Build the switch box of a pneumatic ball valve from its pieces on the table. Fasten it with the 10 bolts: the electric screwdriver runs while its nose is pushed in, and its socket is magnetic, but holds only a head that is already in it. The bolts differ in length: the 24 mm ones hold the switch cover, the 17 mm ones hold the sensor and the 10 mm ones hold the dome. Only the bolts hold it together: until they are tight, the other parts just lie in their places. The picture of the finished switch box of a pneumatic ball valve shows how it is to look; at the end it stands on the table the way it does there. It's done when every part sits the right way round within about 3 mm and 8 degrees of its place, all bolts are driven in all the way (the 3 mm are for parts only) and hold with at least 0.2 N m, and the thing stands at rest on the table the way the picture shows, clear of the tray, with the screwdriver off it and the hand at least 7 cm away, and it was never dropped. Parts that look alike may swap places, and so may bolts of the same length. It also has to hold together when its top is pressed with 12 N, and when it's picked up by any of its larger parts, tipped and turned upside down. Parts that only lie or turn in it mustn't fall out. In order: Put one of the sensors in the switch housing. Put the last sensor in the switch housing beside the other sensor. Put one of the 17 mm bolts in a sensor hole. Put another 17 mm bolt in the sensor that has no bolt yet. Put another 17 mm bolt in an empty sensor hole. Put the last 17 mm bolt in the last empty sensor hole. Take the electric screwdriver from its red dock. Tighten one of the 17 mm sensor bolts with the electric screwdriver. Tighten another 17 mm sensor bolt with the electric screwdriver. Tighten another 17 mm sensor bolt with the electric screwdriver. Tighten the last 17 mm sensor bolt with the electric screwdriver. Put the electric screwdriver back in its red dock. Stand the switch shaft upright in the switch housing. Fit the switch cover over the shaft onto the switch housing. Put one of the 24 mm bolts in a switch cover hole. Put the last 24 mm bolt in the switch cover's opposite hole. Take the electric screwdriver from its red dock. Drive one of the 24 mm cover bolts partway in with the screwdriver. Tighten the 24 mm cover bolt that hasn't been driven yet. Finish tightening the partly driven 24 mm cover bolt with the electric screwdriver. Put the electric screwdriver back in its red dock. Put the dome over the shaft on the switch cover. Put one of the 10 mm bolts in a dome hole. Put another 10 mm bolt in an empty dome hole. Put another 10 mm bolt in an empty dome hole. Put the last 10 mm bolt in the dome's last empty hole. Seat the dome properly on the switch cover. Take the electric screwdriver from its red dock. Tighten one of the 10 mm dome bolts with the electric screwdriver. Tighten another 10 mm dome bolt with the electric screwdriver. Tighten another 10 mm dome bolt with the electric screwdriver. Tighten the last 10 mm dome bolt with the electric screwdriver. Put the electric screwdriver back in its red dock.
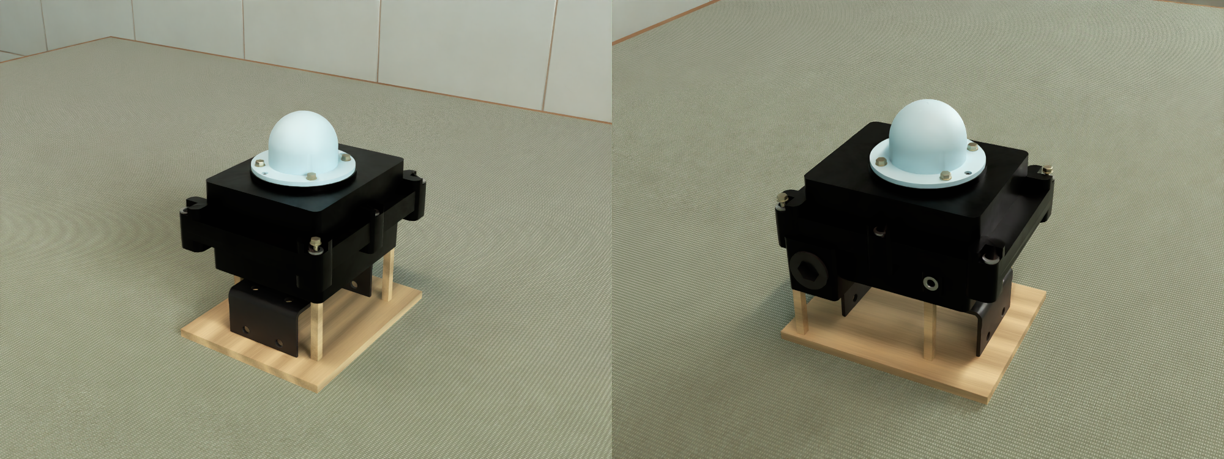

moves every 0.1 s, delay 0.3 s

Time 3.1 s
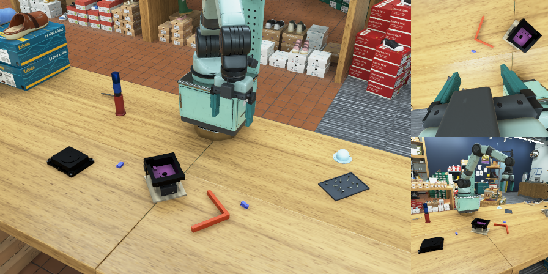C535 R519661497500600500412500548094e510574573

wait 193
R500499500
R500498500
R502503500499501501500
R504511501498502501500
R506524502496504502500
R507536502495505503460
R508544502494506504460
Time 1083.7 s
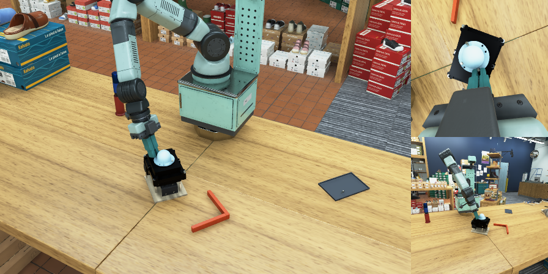C535 R457717528527594477436500423006e437598592

hold
hold
hold
R500498500
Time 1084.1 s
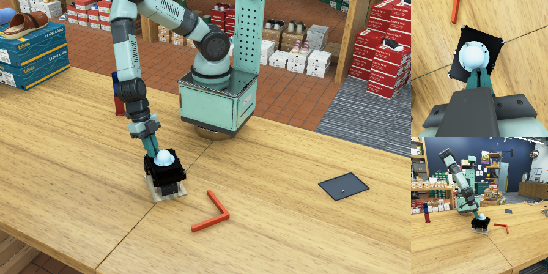C535 R457716528527594477436500423010e437598592

R500495500
R500490501
R500486501
R500482500501499500500
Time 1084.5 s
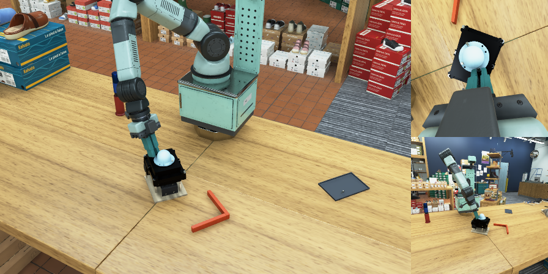C535 R457716528527594477436500423010e437597593

R502478499
R506476497501497501500
R513476495502494503500
R525479493503492505500
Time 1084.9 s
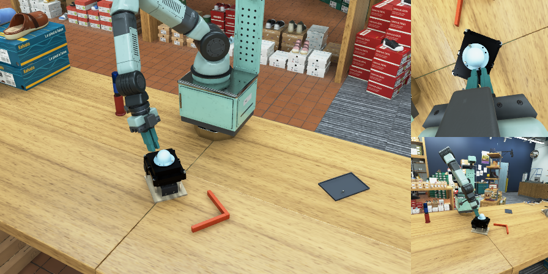C535 R457708528527594478437500422010e440593596

R535485492504490506514
R543492491504489506500
R548497490504489506500
R550500490504488507500
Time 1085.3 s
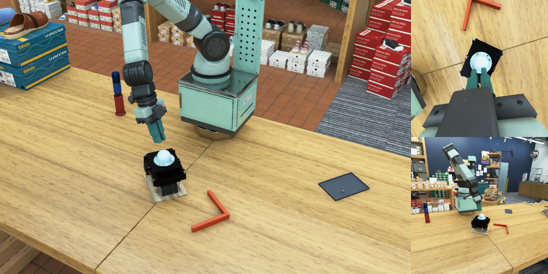C535 R465700526524596484444500417010e446587595

R550501490504488507500
R551501491503489507500
R549501491502489507500
R551501492502489507500
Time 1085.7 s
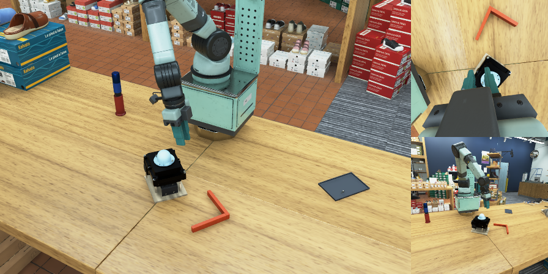C535 R485699522516598493459500409024e460582583

R553500492502489507500
R553499494502489507500
R553499495501489507500
R551500495501489507500
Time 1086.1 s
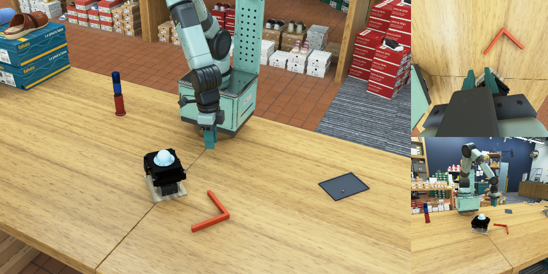C535 R510699518505600499477500403024e480582568

R553500494501489507500
R552500495500489507500
R552501496500489507500e536514483
R550500497500489507500
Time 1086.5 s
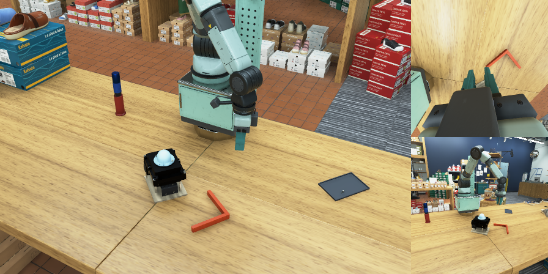C535 R533699515494600501493500400024e496585559

R551499498499489507500
R550499499499490507500
R551500499499490507500
R551500500498489507500
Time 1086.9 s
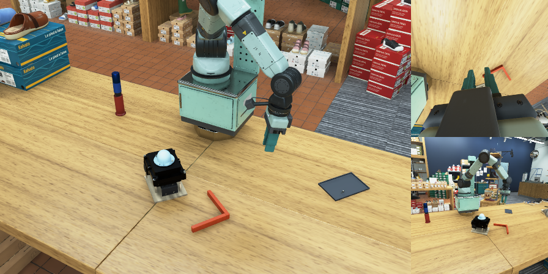C535 R555699514483599498510500400024e513591553

R552500502498489507500
R552499503498489507500
R551500502498489507500
R550503502497489506500
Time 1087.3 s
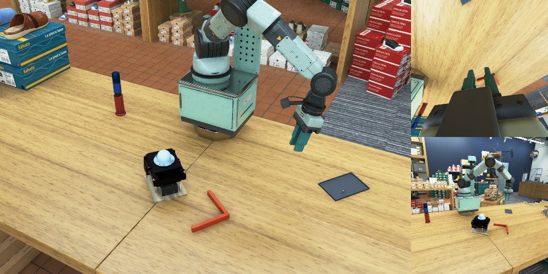C535 R577698514473596493525500403024e532599551

R544509501497489506500
R537520500497489506500
R530531499496489507500
R521541498496489506500
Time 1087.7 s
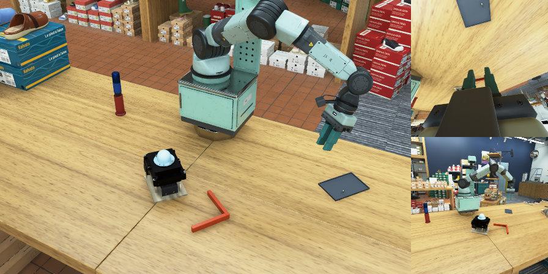C535 R598700515466593485541500409024e550610553

R516548499496489506500
R514550499495490505500e523541504
R515551499495489505500
R513545498496490505500
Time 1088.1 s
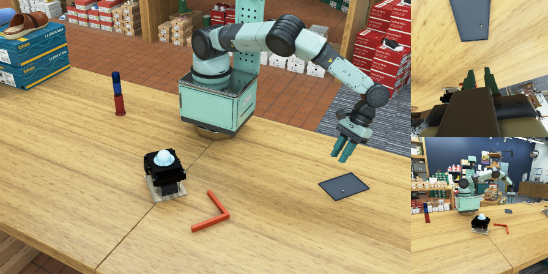C535 R608716515460588474555501416024e564626555

R512537498497492504500
R509527499497494502500
R505517499498496501500
R502509499
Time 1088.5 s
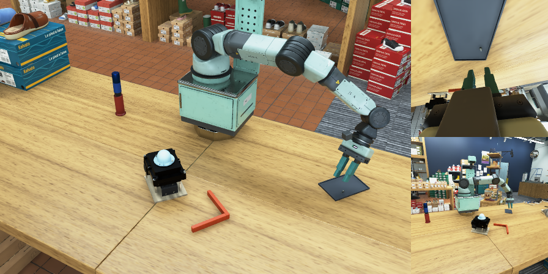C535 R614735514458583464566501425024e573644559

hold
hold
hold
hold
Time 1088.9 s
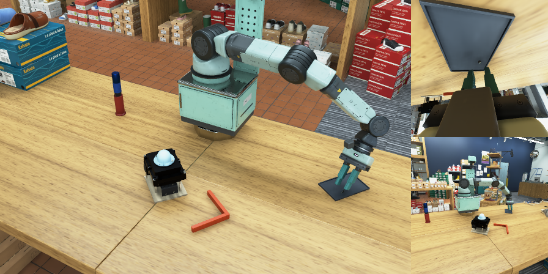C535 R615740514458582461569500427024e575649561

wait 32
R500500500500500500487
R500501499500501500500
R501503498500503500500
R501505498500505500500
R501506498500507500500
R501508499500506500500
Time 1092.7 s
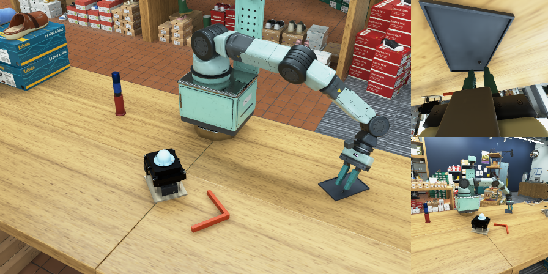C535 R615740514458582461568500426011e575650561

R500508500
R500506500
R500505499
hold
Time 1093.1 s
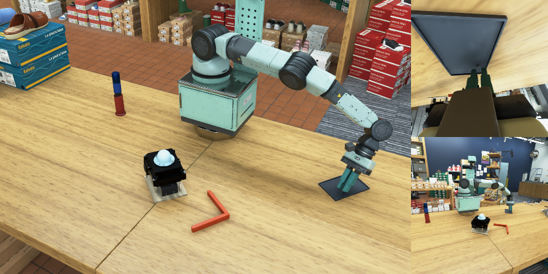C535 R616743513455582465562500421011e577656563

hold
hold
hold
hold
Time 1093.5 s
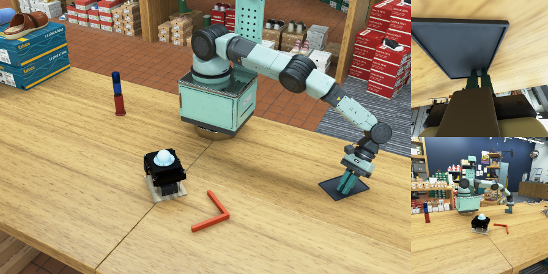C535 R616745513455582465562500421011e577658563

hold
hold
hold
hold
R500500501
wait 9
R500500500500500500489
hold
hold
hold
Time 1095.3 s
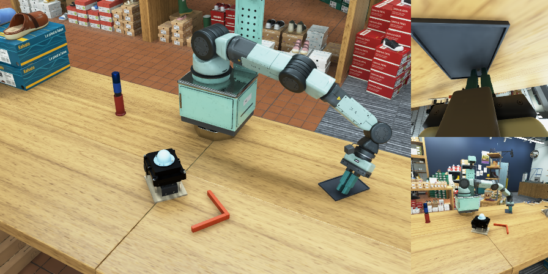C535 R616745513455582465561500421011e577658563

hold
R500498500
R500496501
R500494501500497500500
R500494501500493500500
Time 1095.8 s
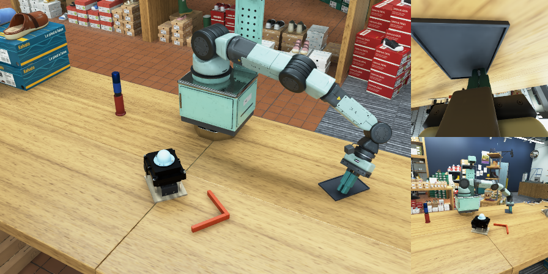C535 R616745513455582465562500421006e577658563

R500495500500488500500
R499497500500484500500
R499499500500482500500
R500499501500481500500
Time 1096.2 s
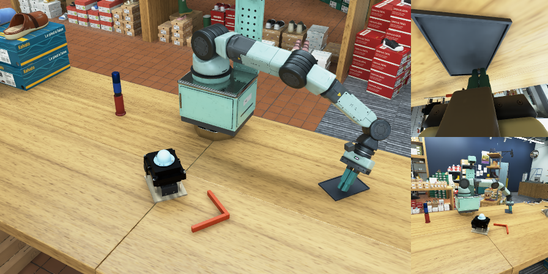C535 R616742514458582460569500428006e576651562

R501500501500481500500e492481494
R500500500500482500500
R500503501500486500500
R501505501500491500500
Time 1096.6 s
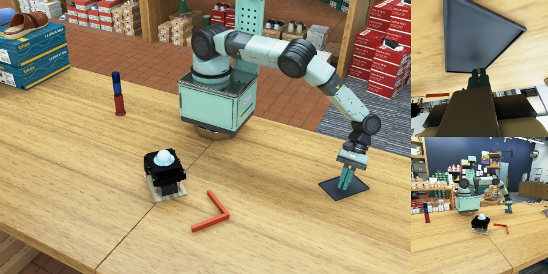C535 R616742514469582451584500446006e574643560

R500506501
R500505500500499500500
R500504500
hold
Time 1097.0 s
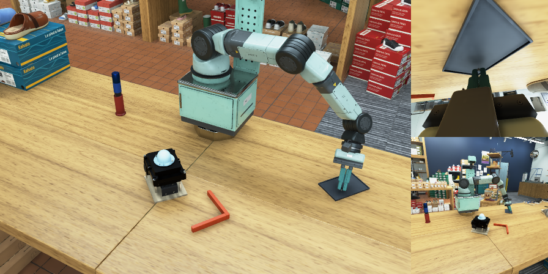C535 R616743514478582447593500462006e572638559

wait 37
R500500500500499500515
R500500500500499500505
hold
hold
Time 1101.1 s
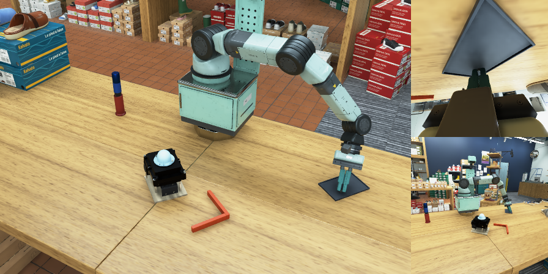C535 R616745514478582447593500463006e572639559

R500499500
R500497500
R500495500499501500500
R500494500496500501500
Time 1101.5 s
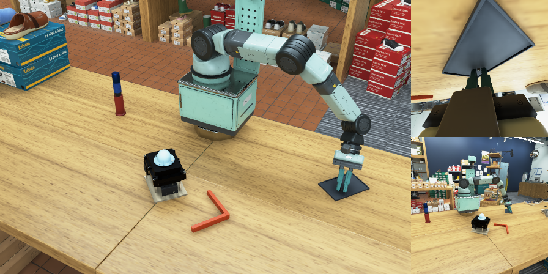C535 R616745514479582446593500464011e572639559

R500494501492500503500
R500494502489500505500
R500495501486500506513
R500496501485500506500
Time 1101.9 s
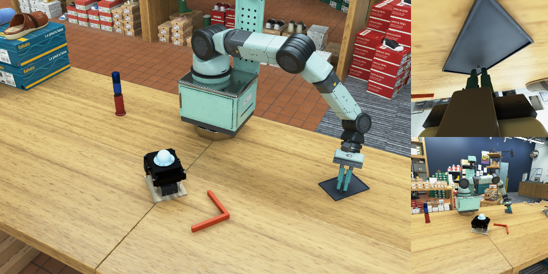C535 R616743514478580444593500463011e572638559

R500496502485500506500
R501497502486500506500
R501497501488500504500
R500499501492500503500
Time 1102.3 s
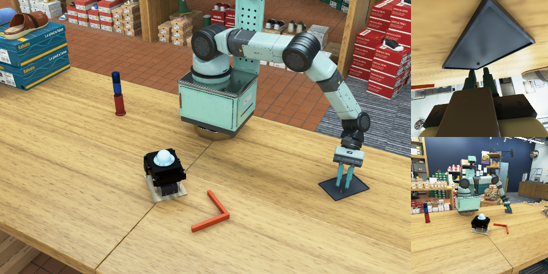C535 R616741515472564429593500463024e581642569

R500498500495500502500
hold
R500500500
hold
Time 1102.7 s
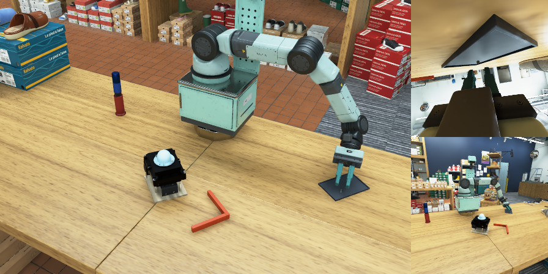C535 R616740515468551420593500463024e584647574

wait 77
R500500500500500500487
R500502500
R500504500500499500500
R500506500500498500500
R500507499500498500500
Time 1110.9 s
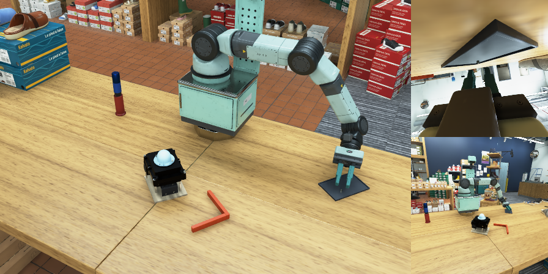C535 R616740515468550419593500463024e584647574

R500508499
R500507499500499500500
R500505500
R501503500
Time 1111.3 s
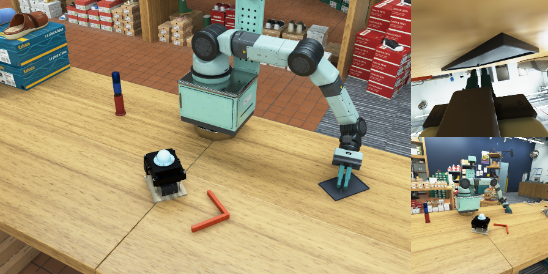C535 R616742515470550419594500465011e585649574

hold
hold
hold
hold
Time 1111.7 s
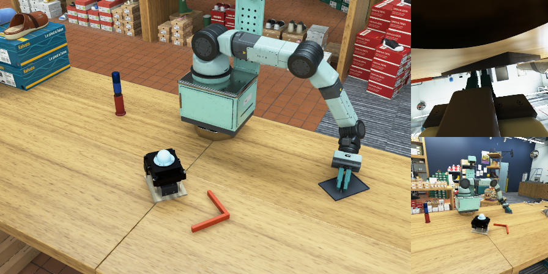C535 R616744515470550418594500466011e585650574

hold
hold
hold
hold
R500501500501500500489
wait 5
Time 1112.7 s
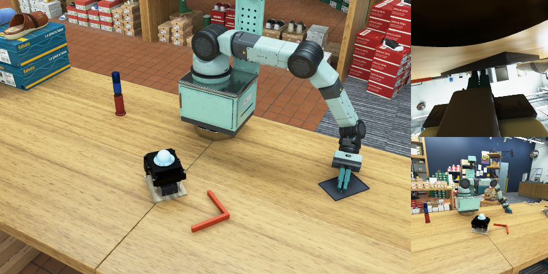C535 R616744515470550419594500466006e585650574

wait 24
R498499500
R497496500501501501500
R491491500502502502500
R483487500504504503500
R472485500508506505500
R464484500511508506500
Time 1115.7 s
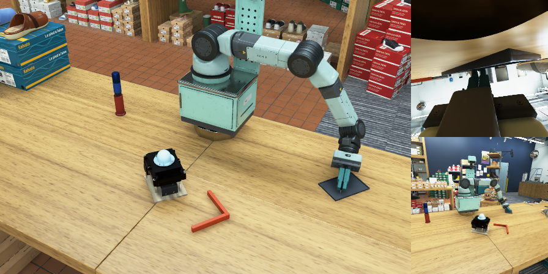C535 R615743515469550419594501465006e584648573

R457483500512510507500e478473477
R456483501513510508500
R453483501515510507500
R454484502515509506500
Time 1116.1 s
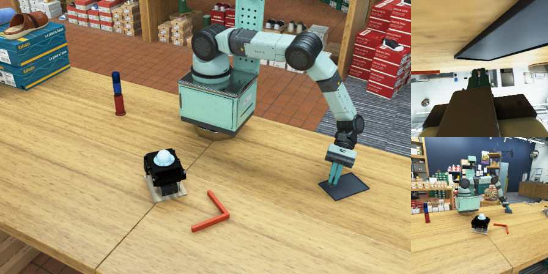C535 R602736515459557429590513458006e577636566

R453486502516509505500
R451487503517509504500
R451489502517509502500
R450489502517508501500
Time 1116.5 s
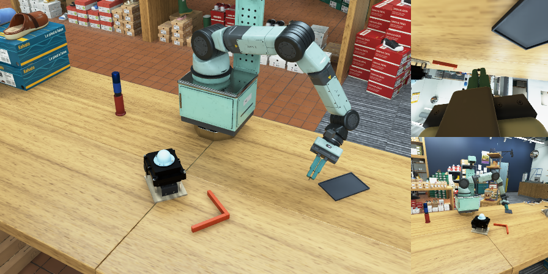C535 R583729515444565449581531451006e565625557

R450489501517508499500
R450489501517507498500
R449489500517507496500
R451489500516506495500
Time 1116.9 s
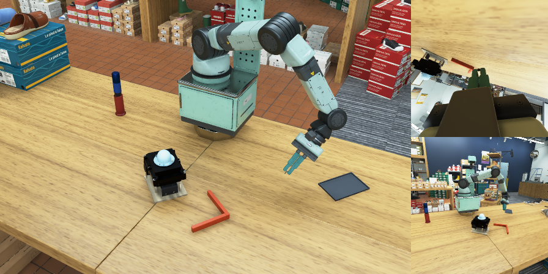C535 R564725516438573470575544451006e553618550

R450489500516506493500e444485489
R453489501515505492500
R450488500514505491500
R452488501513504490500
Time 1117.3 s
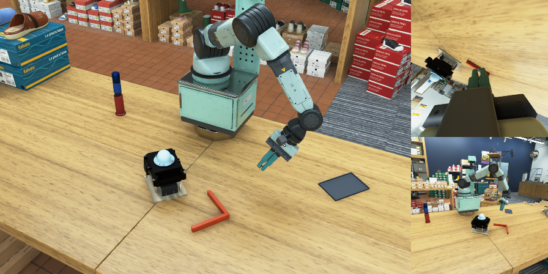C535 R540719516442581498573552456006e527608543

R452488500511504488500
R451489500510504487500
R452489500509504487500
R452489499508503486500
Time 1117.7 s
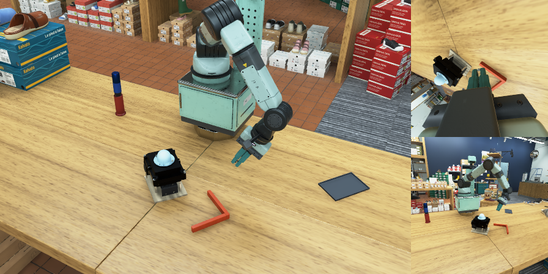C535 R519714517455587519578549461006e503602544

R452489497506502485500
R451491496504503485500
R452494496503503485500
R454495497502502485500
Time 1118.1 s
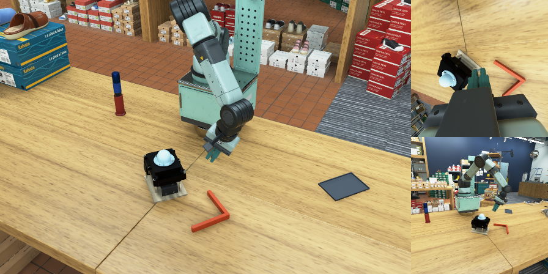C535 R499710516474591532585537463006e481600549

R453496498500501485500
R454498499498502486500
R460502500498502488500
R470505499498501491500
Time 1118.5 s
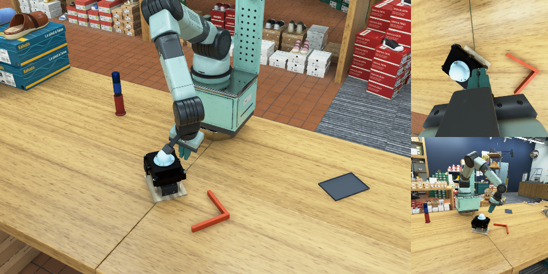C535 R478707515497593536590518461006e461603557

R482510499499500494500
R491514499499500497500
R497515500
R499513500
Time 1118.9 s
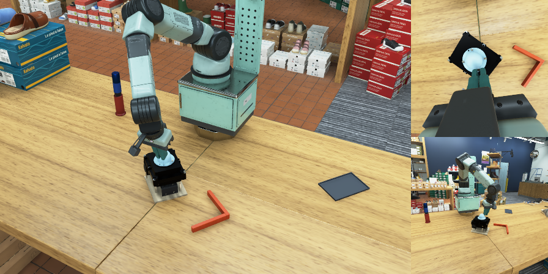C535 R464707514512594533591503459006e451607562

R500509500
R500506500
hold
hold
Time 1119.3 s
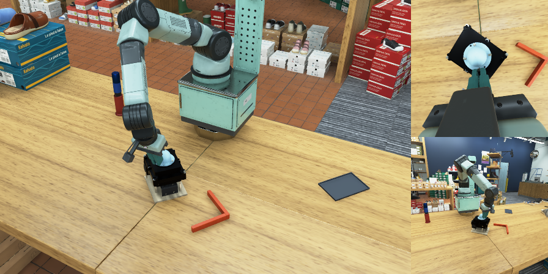C535 R461714514515593533591500459006e448611561

hold
hold
hold
hold
hold
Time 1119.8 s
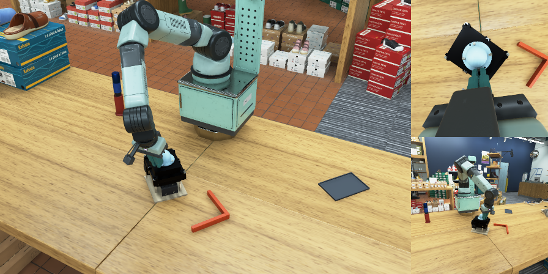C535 R461715514515593533591500459006e448612561

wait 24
R500501499
R500502499
R500502500
R500502500
hold
hold
hold
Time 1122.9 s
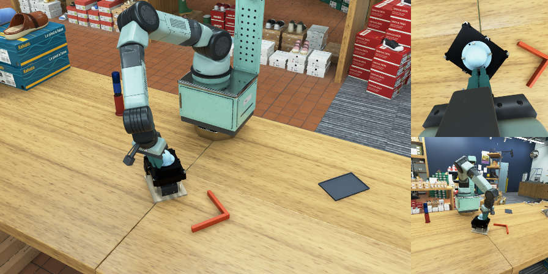C535 R461715514515593533591500459006e448612561

R500501500
hold
hold
R500501500
hold
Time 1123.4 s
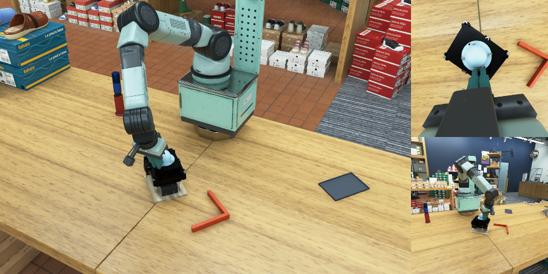C535 R461716514515593533591500459006e448613561

R500502500
hold
R500502500
hold
